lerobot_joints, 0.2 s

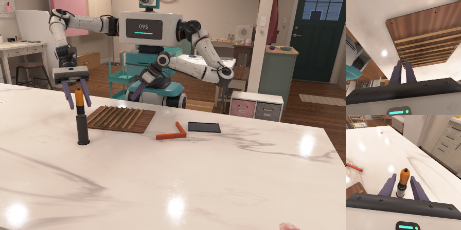R joints 99 26 -122 77 -58 14 -18, 675 -30 164, 51 60 -62, 76 -65 0, 51. L joints 35 42 -61 136 -122 71 172, 287 5 84, 5 -59 -80, 100 8 0, 13. Torso joints 345. Base. Camera 1454 561 495, -89 -26 -37, -30 95 4
{"right_j1.pos": 99.2, "right_j2.pos": 26.4, "right_j3.pos": -122.0, "right_j4.pos": 76.7, "right_j5.pos": -58.5, "right_j6.pos": 14.0, "right_j7.pos": -18.2, "right_grip.pos": 39, "left_j1.pos": 34.8, "left_j2.pos": 42.5, "left_j3.pos": -61.3, "left_j4.pos": 135.8, "left_j5.pos": -121.7, "left_j6.pos": 70.5, "left_j7.pos": 172.1, "left_grip.pos": 10, "t1.pos": 345.0, "forward.pos": 0.0, "left.pos": 0.0, "turn_left.pos": 0.0}

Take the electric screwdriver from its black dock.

{"right_j1.pos": 97.4, "right_j2.pos": 24.7, "right_j3.pos": -121.2, "right_j4.pos": 74.1, "right_j5.pos": -58.3, "right_j6.pos": 14.0, "right_j7.pos": -18.8, "right_grip.pos": 39, "left_j1.pos": 34.7, "left_j2.pos": 42.5, "left_j3.pos": -61.3, "left_j4.pos": 135.7, "left_j5.pos": -121.6, "left_j6.pos": 70.4, "left_j7.pos": 172.0, "left_grip.pos": 10, "t1.pos": 345.0, "forward.pos": 0.0, "left.pos": 0.0, "turn_left.pos": 0.0}
